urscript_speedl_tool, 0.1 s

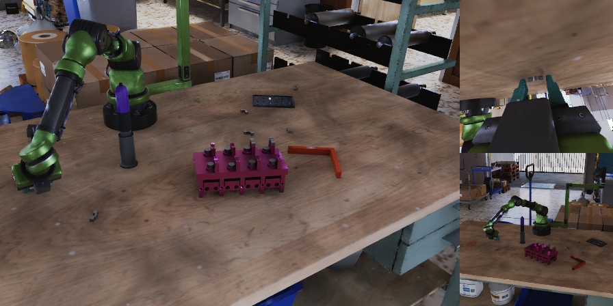R -458 612 907, -39 71 58, -83 0 -56, 40. Camera 631, 1 49 87, 100 -2 0

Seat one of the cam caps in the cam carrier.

speedl(in_tool([0.000, 0.000, 0.000, 0.00, 0.00, 0.00]), a=5)
rq_move(156)
